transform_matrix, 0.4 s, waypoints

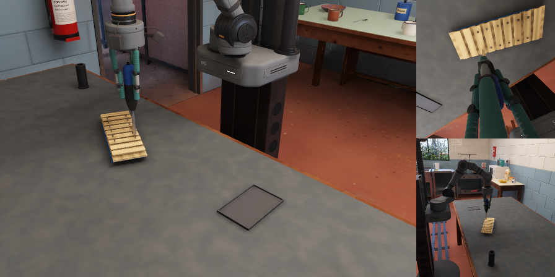R 508 34 182, 0 0 -100, 6 -100 0, 34. Base. Camera 1081 915 612, -62 -61 -49, -71 71 1
matrix: 0.998 0.062 -0.002 0.508 0.062 -0.998 0.004 0.034 -0.001 -0.004 -1.000 0.182; gripper: 0.034
base: 0.000 0.000 0.000

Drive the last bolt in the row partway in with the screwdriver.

matrix: 0.998 0.062 -0.002 0.508 0.062 -0.998 0.004 0.034 -0.001 -0.004 -1.000 0.177; gripper: 0.020
